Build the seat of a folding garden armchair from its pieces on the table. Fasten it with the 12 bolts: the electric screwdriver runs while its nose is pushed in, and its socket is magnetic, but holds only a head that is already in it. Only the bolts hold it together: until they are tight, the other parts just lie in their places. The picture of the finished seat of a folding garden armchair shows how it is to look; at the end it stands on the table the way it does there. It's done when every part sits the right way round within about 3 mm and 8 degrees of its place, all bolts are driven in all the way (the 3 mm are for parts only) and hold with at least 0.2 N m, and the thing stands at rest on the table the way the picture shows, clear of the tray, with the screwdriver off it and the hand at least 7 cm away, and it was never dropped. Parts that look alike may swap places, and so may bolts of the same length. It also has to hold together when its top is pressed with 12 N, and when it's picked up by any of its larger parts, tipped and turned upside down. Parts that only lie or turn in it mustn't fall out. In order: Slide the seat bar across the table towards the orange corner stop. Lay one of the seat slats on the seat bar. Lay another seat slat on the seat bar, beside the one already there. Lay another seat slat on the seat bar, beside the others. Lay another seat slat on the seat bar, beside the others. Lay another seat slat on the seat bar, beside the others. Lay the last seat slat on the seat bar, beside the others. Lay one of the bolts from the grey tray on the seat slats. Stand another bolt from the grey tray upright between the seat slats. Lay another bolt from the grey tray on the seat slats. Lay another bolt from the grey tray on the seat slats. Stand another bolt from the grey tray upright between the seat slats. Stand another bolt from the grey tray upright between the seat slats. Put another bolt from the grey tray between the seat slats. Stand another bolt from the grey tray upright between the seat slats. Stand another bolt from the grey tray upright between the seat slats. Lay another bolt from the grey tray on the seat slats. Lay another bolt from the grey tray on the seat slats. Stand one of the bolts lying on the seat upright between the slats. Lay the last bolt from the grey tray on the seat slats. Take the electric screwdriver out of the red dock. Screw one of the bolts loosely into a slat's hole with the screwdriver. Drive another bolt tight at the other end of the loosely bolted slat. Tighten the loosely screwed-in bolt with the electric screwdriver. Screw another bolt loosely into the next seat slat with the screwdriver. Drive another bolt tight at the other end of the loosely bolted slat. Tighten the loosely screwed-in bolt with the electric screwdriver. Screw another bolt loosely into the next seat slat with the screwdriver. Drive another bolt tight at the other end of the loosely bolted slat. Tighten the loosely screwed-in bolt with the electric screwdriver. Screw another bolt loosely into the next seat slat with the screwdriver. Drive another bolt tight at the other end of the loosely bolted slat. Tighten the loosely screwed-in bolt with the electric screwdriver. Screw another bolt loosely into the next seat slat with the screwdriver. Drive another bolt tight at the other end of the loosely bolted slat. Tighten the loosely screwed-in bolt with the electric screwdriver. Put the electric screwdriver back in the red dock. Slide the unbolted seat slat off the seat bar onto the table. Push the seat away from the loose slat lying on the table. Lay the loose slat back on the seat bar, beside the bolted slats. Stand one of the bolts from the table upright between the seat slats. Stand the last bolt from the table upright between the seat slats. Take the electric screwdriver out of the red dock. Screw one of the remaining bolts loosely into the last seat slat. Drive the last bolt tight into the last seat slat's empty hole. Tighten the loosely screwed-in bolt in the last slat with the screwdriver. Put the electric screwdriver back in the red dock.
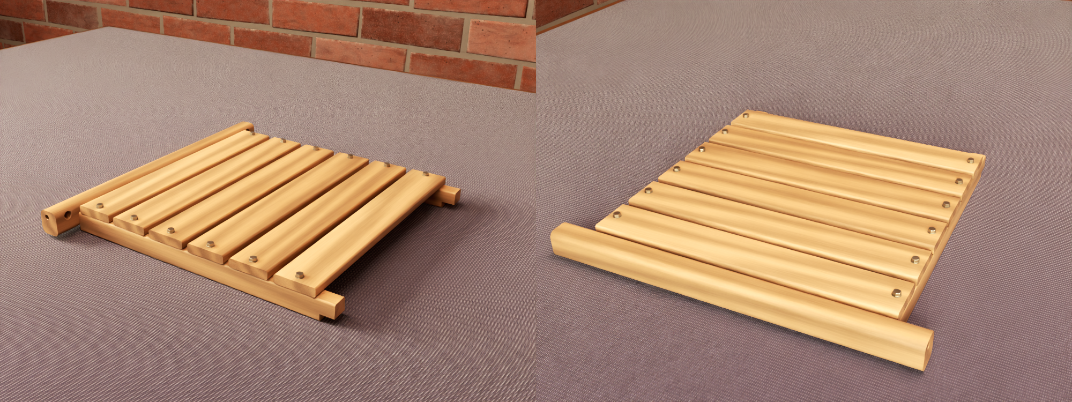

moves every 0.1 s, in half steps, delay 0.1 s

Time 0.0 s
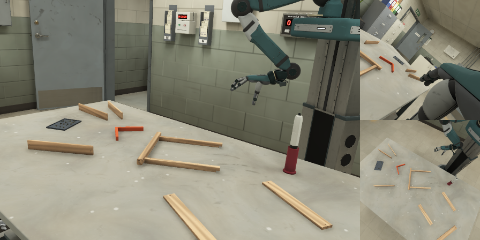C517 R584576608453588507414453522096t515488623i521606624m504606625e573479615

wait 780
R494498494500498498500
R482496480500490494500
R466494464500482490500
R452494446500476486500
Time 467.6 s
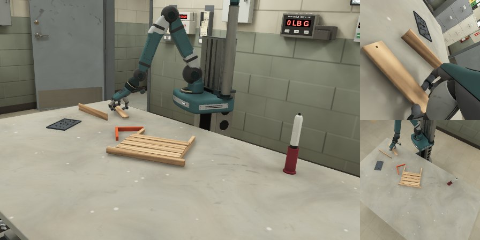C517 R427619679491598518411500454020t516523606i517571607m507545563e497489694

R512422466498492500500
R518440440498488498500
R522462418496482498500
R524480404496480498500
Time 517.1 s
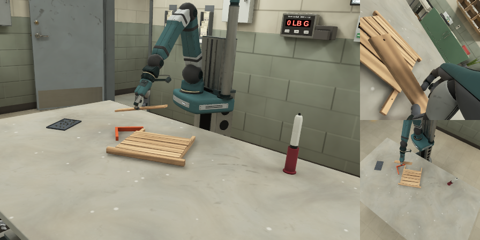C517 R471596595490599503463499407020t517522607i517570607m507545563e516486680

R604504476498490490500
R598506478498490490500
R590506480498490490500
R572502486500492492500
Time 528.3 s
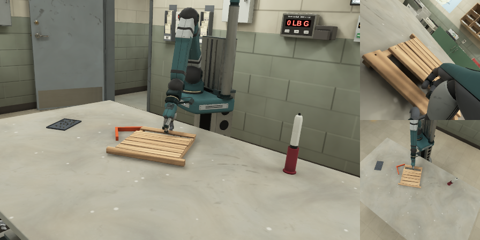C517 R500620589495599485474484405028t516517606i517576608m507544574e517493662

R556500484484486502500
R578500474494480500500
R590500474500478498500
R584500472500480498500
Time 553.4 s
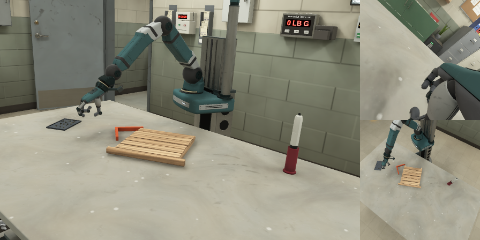C517 R404608594493600495424491436028t516517606i517576608m507544574e481507663

R404512532504512496500
R404512534504512496500
R402514534504512496500
R404512532502512496500
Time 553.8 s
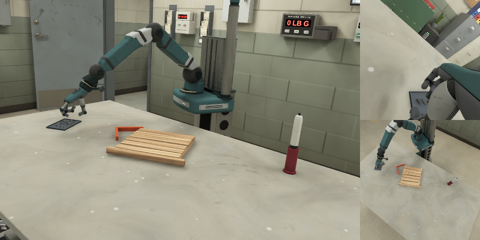C517 R387611600496600499419496442028t516517606i517576608m507544574e473514663

R414510530502510498500
R426508528502508498500
R444506522502506498500
R462504514
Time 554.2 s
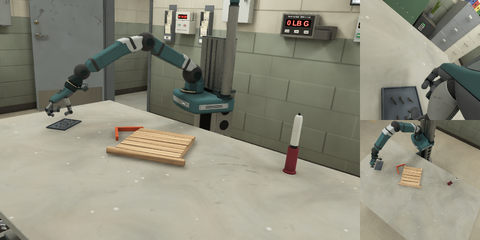C517 R368613606499600501414500449028t516517606i517576608m507544574e462529664

R480500508500502500500
hold
R500500502
hold
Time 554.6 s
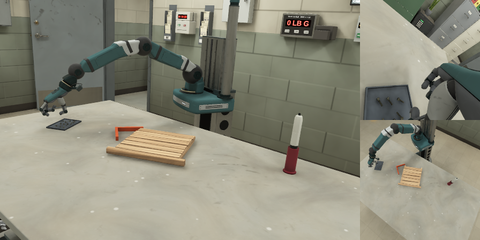C517 R364613608500600502413501450028t516517606i517576608m507544574e461531664

hold
hold
Rt499496504i499506505
Rt499491512i498514516
Rt500482517i499524516
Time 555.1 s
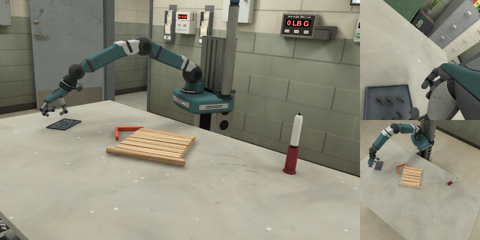C517 R365613608500600502413501450032t516515609i516580611m507544574e461531664

Rt499476512i500520509
Rt500480505
Rt500490500i500505499
Rt500495499
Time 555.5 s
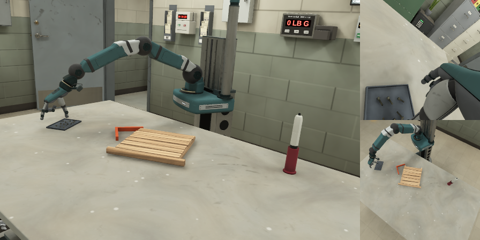C517 R365613608500600502413501450068t515490624i515603624m507544574e461531664

Ri500502500
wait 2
Rt500511502i500490502
Rt500517501i500489502
Rt500515499i500486499
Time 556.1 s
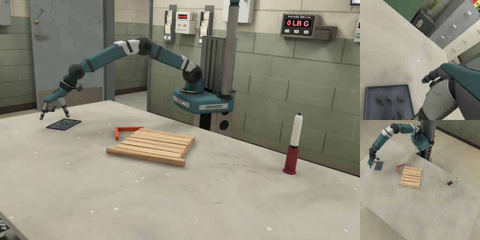C517 R365613608500600502413501450064t515493624i515600625m507544574e461531664

Rt500511494i500489493
Rt500510488i500488487
Rt501511484i501489484
Rt500509495i500496498
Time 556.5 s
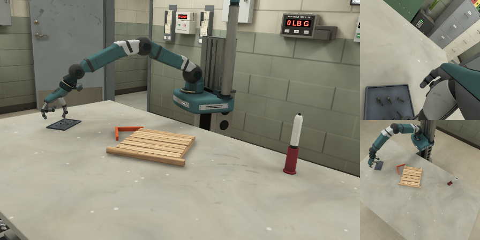C517 R365613608500600502413501450041t516508619i515584619m507544574e461531664

Rt500512497i502488495m500500498
Rt501519496i503481492m500500497
Rt502524490i505475485m500500497
Rt500492498i499509499m500500502
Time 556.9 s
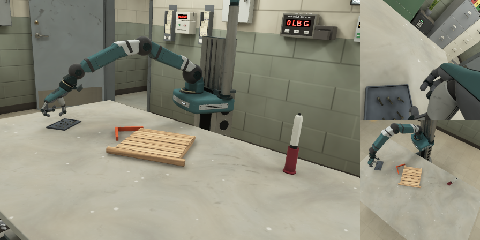C517 R365613608500600502413501450012t517528609i518565606m507544572e461531664

Rt499484500m500500502
Rt499482501m500500503
hold
hold
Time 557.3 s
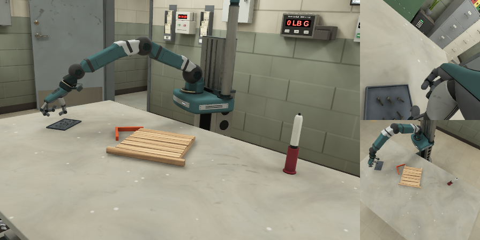C517 R365613608500600502413501450027t516518607i516576608m507544574e461531664

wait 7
R500500502t500505500i500496500
R500506502
R500514500i500495500
R500518500t501503500i501495500
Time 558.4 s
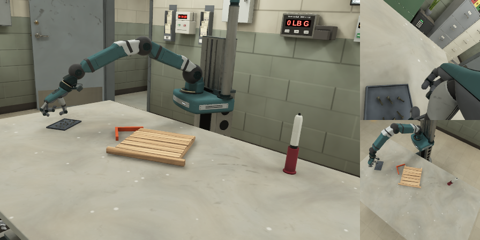C517 R365614608500600502413501450024t516520607i516574608m507544575e461531664

R500518500t501508500i501489500
R500518502t501509500i500495500
R500520502i501491500
R498518502t501507500
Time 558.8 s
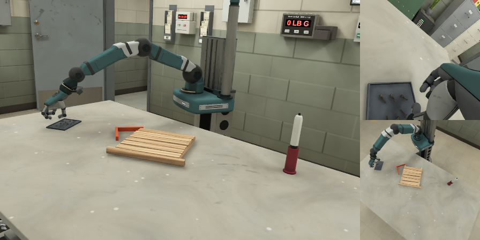C517 R365618608500600502413501450012t517528607i517566608m507544575e460533664

R498518500t501505500
Rt500506500i500495500
Rt500499497i501494497m500500499
Rt501507494i503486493m500500497
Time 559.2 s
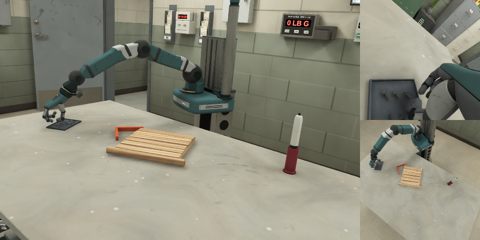C517 R364621608500600502413501450003t518534607i518560608m507544575e459534664

R500500500t502515489i504481487
Rt502518490i503483489m500500497
Rt502513494i502490495m500500497
Rt499497504i498507505m500500503
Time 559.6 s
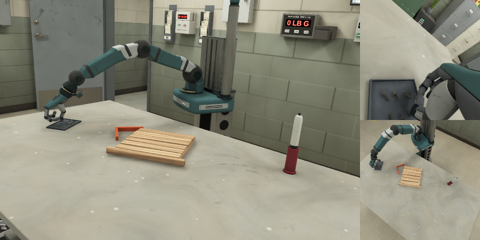C517 R364621608500600502413501450000t518539603i520550604m507544571e459534664

Rm500500502
Ri499507503
Rt500498501m499500502
hold
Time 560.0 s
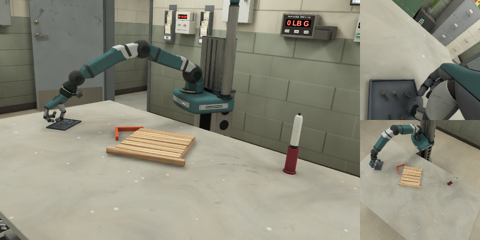C517 R364621608500600502413501450000t517537606i519556608m507544573e459534664

hold
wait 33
R504502496
R514510486498498502500
R518516480498496504500
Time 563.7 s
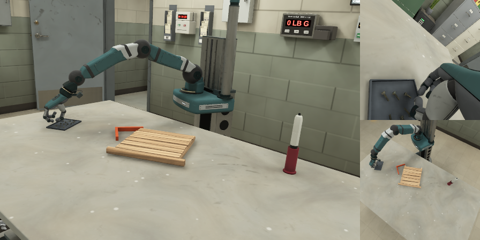C517 R365621607499600502413500450000t518537606i519558608m506543575e460534663

R512518486
R504516496
R500514500
R500508500
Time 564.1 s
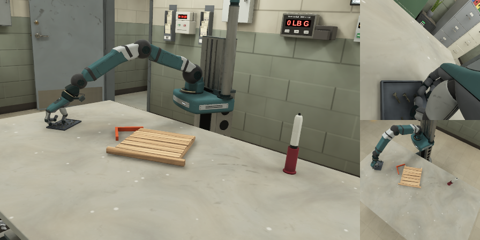C517 R367625605498600501414499448000t518537606i519558608m506543575e460535662

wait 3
Ri499501500
hold
hold
R500504500
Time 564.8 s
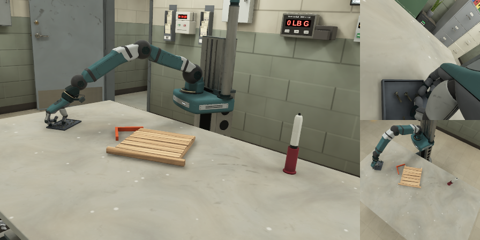C517 R367625605498600501414499449000t518536606i518558607m506543575e460535662

hold
R500506500i499501501
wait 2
Ri499501502
R500508500
Rt500504500i500496501
hold
Ri500495500
R502508502t500503500i500496500
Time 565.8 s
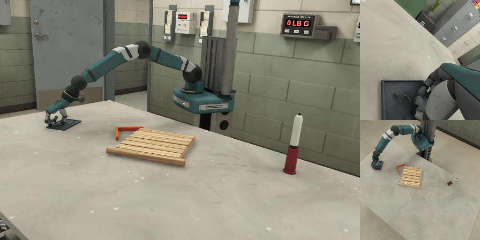C517 R367625605497600500414498449000t518540606i519555607m506543574e460535662

Rt500501500i500499500
R502506502t500500499m500500499
Rt501502498i501497498m500500497
hold
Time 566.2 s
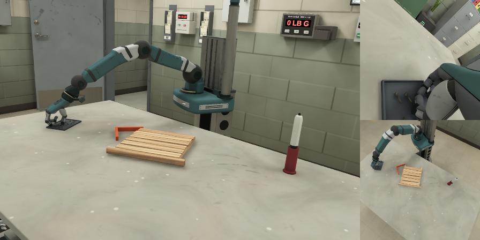C517 R367625605498600500414498449000t518540606i519554607m506543574e460535662

Rm500500497
Rt500503498i500496499m500500497
Rt500504498m500500497
Rm500500497
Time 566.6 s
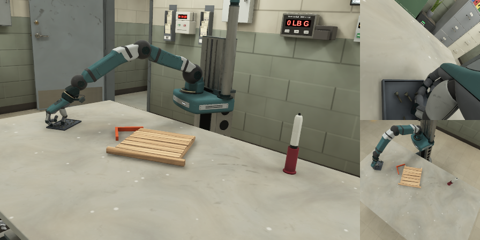C517 R367626605498600501414498449000t518540606i519553607m506543570e460535662

Rm500500497
Rm500500497
Rm500500497
Rm500500497
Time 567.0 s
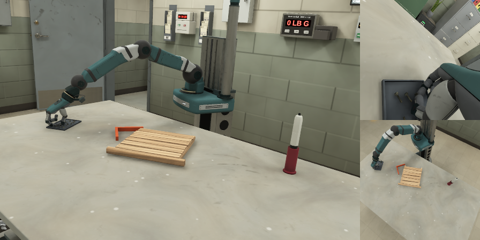C517 R367625605498600501414498449000t518540605i519553607m506544567e460535662

R500502502
R500498502m500501498
R500492502
R500488500
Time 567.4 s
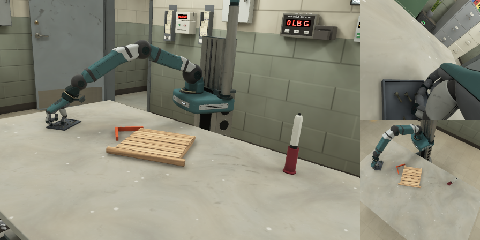C517 R367625605498600501414499448000t518540605i519553607m506544564e460535662

R498484500
R496482500i501496498
hold
R498494500
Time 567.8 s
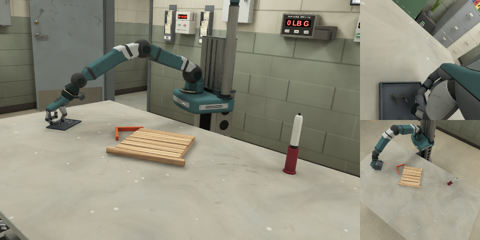C517 R367622605498600501414499448000t518540605i519553607m506545563e460533662

hold
hold
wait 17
R502488500
R504466498
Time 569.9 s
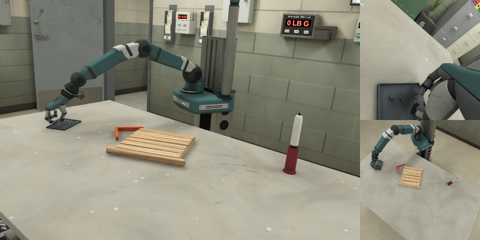C517 R366622605498600501414499449000t518540606i519553607m506545563e460533662

R520452488500498500500
R544452472500494500500
R568464458500490498500t501504499
R580478452500488498500
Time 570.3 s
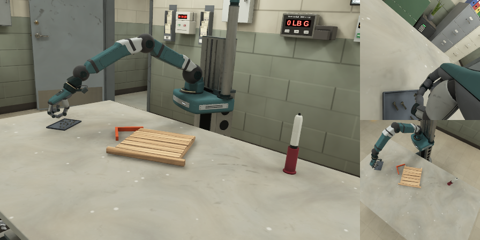C517 R373613601498600500416498446000t518540606i519553607m506545563e464527662

R584488448500488498500
R584492448500488498500i501496497
R586494450500488498500
R590496450500486498500
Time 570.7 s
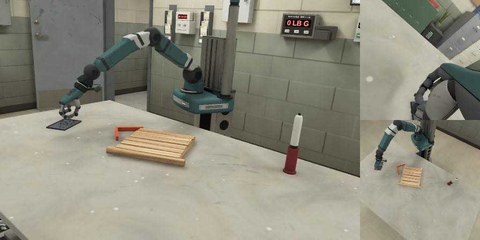C517 R392610590499600500422499438000t518541606i520553608m506545563e474517659

R592496450498486498500
R594492450498486498500
R594490452498486498500
R596492452500486498500
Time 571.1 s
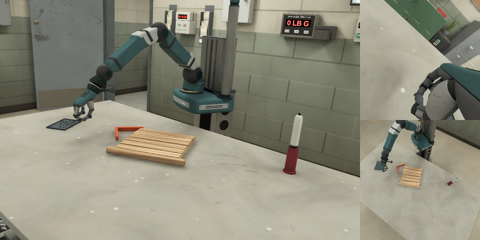C517 R411609580499600499428499430000t518541606i520553608m506545563e483511657

R596494458500486498500
R600496464500486498500i500495497
R600496470500486498500
R598496472500486498500
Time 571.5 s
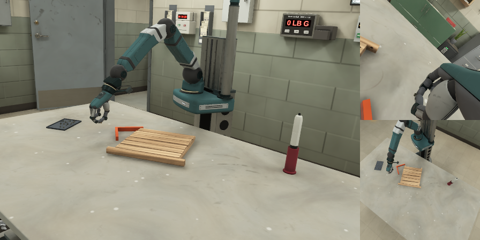C517 R431608573501600499436499423000t518541606i519553608m506545563e492506655

R596496472500486498500
R598498476500484498500
R602500482500484498500
R604502488500484498500
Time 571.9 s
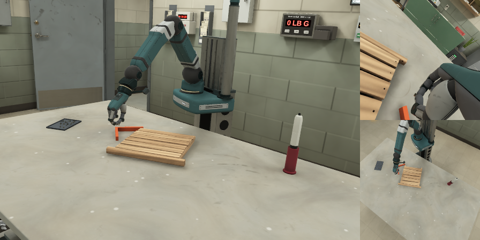C517 R448607569501600499444500417000t518541606i519553608m506545563e498503655

R606502494500484498500
R608502496498484498500
R608502498500484496500t500503498
R606504500500484496500
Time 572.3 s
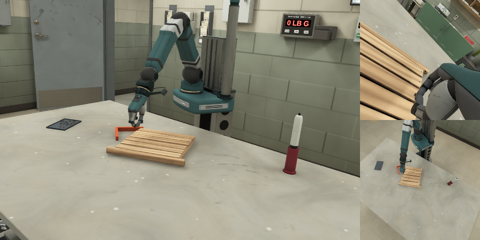C517 R472608568503600498455499411000t518541606i519553608m506545563e508498657

R602506502500484498500
R600506504500484498500
R600504508500484498500
R602504514500484498500
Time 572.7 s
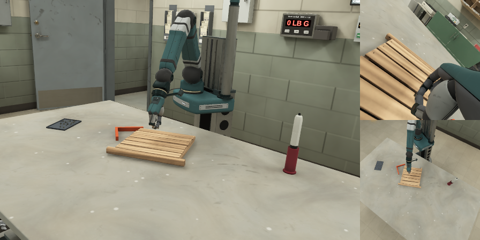C517 R489609569504600498464500407000t518540606i519553608m506544563e513496658

R598502514500484498500
R590500512500484498500
R574502508500488498500
R556506508502490498500
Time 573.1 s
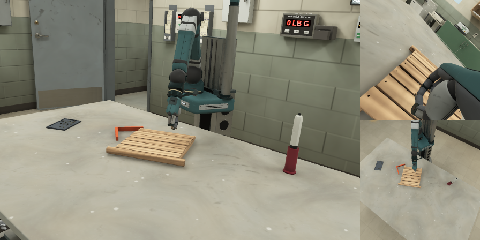C517 R509609572505600499476500403000t518540606i519553608m506544563e521493661

R536506504
R518502500500498498500
R506500500
hold
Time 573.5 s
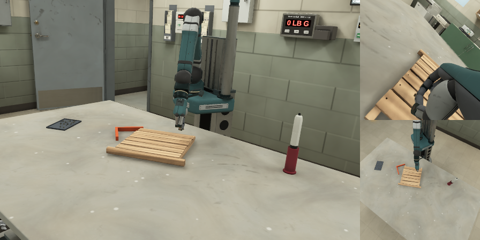C517 R514610573506600499478500402000t518540606i519553608m506544563e522493661

hold
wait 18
R500504500t500503499i501496497
R502520502t500502499i501497497
R502532502t500501500i501497498m500500501
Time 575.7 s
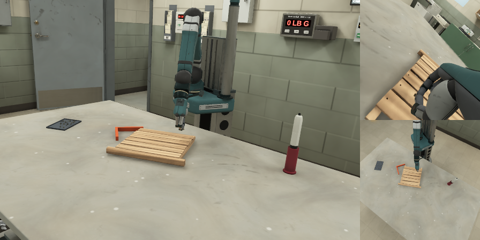C517 R514611573506600499478500402000t518540606i519553608m506544563e522493660

R500532500i501498498m500500502
R498522500i500498499m500500503
R498514500i500499499m500500503
R500508500m500499503
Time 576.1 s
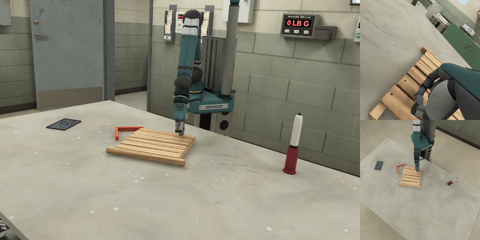C517 R514617573506600499478501402000t518540606i519553607m506544565e522495656

R500508500t499500500
R500506500m500500502
R498504500m500500502
Rt500501500
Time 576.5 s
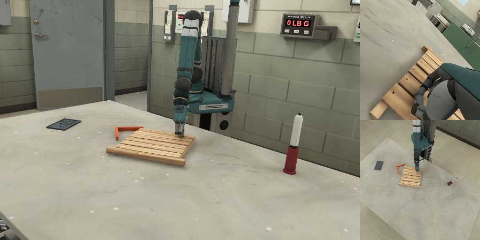C517 R514618573506600499478500402000t518540606i519553607m506544568e522496655

hold
Rm500500501
hold
hold
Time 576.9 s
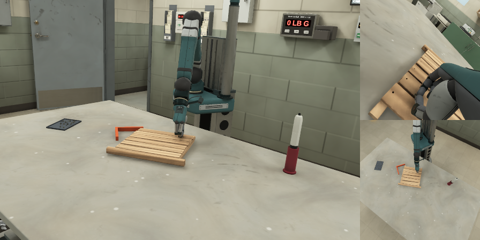C517 R514618573506600499478500402000t517540606i519553607m506543569e522496655

hold
hold
Ri500499500
hold
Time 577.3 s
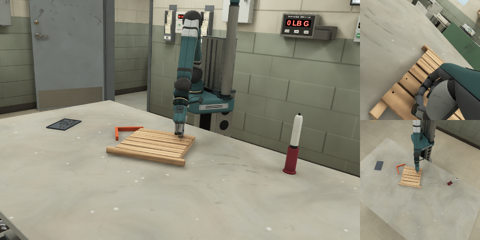C517 R514618573506600499478500402000t517540607i519553607m506543570e522496655

hold
hold
Rt501501499
hold
